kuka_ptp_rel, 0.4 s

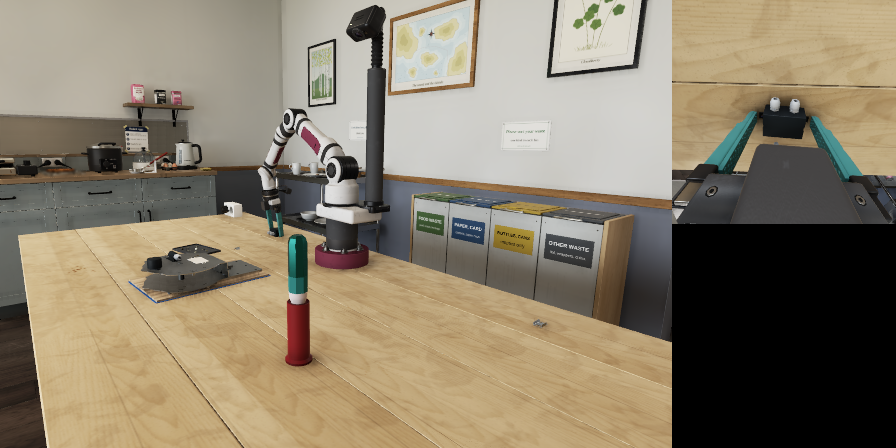R joints 89 52 87 -25 49 -89, -23 -459 16, -14 1 -99, -7 -100 0, 79. Camera 809 1027 377, -60 -78 -19, -80 61 1

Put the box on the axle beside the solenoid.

PTP_REL {A1 -0.03, A2 -0.02, A3 0.00, A4 -0.04, A5 0.08, A6 0.00}
GRIP(64.7)
